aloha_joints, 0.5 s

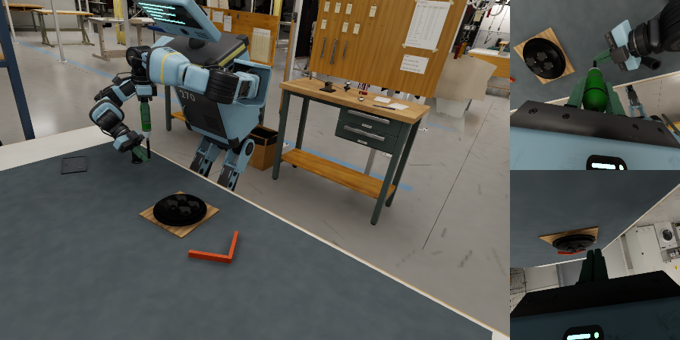R joints 79 24 -71 94 99 -55 128, 440 70 877, -20 79 -58, -97 -24 0, 2. L joints 125 27 -84 106 102 -97 50, 441 81 1055, -1 1 -100, -51 -86 0, 33. Torso joints 426. Base. Camera 1126 1044 1466, -74 -49 -47, -59 80 10
[2.181, 0.466, -1.470, 1.850, 1.784, -1.702, 0.873, 0.30, 1.385, 0.411, -1.234, 1.642, 1.720, -0.968, 2.240, 0.01, 0.426, 0.000, 0.000, 0.000]

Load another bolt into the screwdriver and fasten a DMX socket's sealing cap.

[2.181, 0.467, -1.470, 1.852, 1.782, -1.700, 0.873, 0.00, 1.385, 0.411, -1.234, 1.641, 1.720, -0.968, 2.239, 0.14, 0.426, 0.000, 0.000, 0.000]
